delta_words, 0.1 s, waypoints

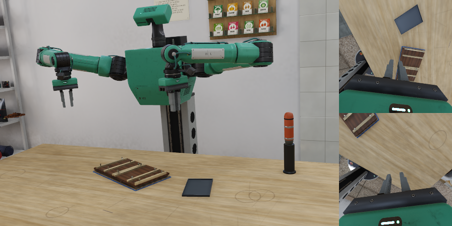R -500 256 1689, 1 100 0, -94 1 -33, 24. L 3 256 1390, 0 100 0, -78 0 -63, 13. Base. Camera 528, -1 19 98, 100 8 0

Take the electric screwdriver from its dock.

R right 2 up 1 tipaway 0 L right 2 tipaway 0 B499619500
